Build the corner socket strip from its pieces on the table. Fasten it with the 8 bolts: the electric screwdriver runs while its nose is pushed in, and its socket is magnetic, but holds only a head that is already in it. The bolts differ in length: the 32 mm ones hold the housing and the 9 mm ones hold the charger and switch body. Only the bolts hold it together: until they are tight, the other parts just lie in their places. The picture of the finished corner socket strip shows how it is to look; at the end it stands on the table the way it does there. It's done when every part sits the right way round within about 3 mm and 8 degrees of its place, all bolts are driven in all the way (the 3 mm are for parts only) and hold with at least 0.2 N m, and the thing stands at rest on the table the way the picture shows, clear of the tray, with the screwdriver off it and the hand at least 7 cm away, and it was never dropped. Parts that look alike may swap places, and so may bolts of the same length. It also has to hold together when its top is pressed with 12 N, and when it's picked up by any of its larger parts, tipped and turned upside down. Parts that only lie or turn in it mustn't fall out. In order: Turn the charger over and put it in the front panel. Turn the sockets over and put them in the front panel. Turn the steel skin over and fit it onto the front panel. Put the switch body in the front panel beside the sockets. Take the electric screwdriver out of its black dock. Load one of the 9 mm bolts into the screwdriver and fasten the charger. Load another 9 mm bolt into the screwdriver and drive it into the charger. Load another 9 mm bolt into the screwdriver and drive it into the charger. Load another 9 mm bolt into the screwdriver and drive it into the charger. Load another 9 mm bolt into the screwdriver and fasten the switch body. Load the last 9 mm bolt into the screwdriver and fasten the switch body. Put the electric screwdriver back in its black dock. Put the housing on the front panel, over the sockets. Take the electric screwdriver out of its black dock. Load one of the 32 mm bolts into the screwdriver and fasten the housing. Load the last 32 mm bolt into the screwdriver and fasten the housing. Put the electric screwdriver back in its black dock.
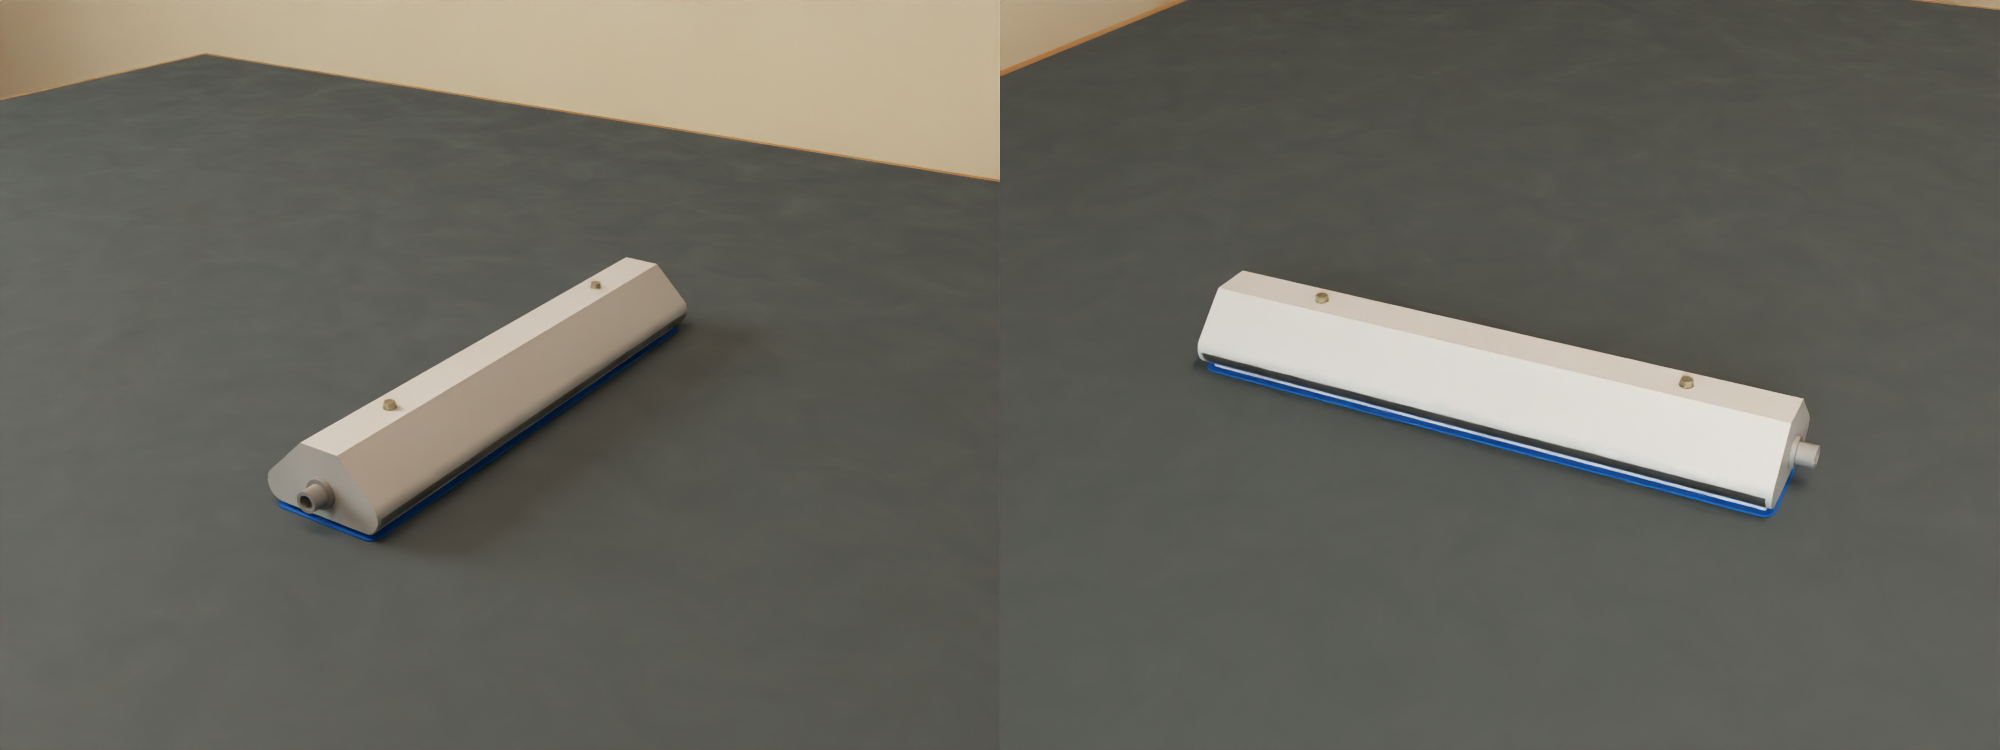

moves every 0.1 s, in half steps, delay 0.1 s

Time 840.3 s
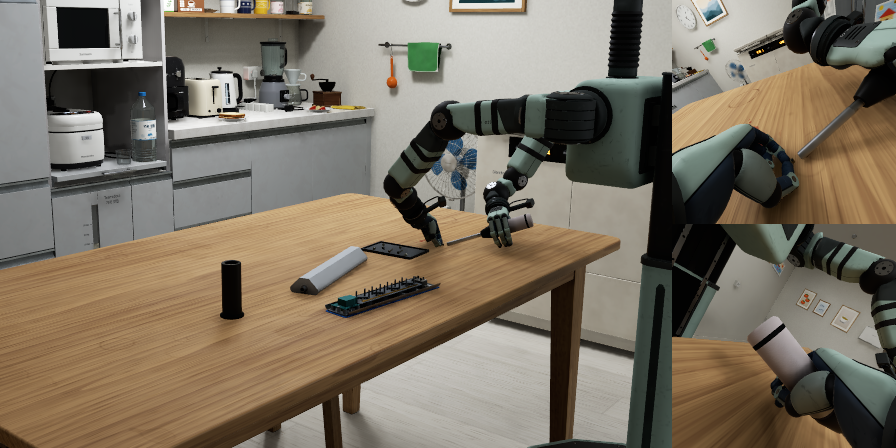C513 R611633783517581444462453421000t513540601i518543603m504530598r490537599e652551835 L570640800545589492481500402000t515466590i516455591m506463553r491464548e567550741

R491498500
R491498500r501498500
R490496501r501497499
R487496502 Li501504497
R486496501r501496498
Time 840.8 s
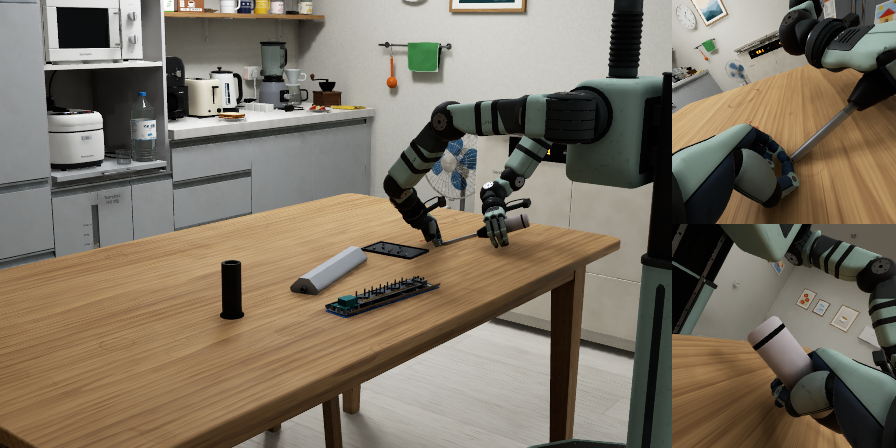C513 R609633784517581444462453421000t513540601i518543603m504530598r490538600e652552835 L570640800545589492481500402000t515466590i516455591m506463553r491464548e567550741

R485496503
R484496505r501497499 L504504497
R485498503
R487498502
R491498504r500497498 Lt500498500
